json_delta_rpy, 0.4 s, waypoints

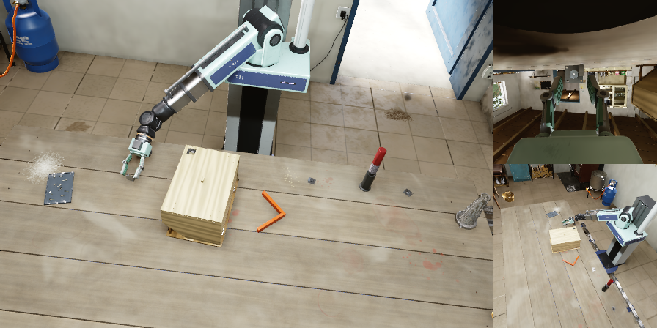R 558 -443 35, 89 -18 -43, 20 98 1, 44. Base. Camera 1575 2 1339, -66 0 -75, -9 99 8

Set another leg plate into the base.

{"arm": {"position": {"x": -0.5, "y": -0.8, "z": -9.4}, "rotation": {"roll": 0.2, "pitch": 0.3, "yaw": 0.0}}}
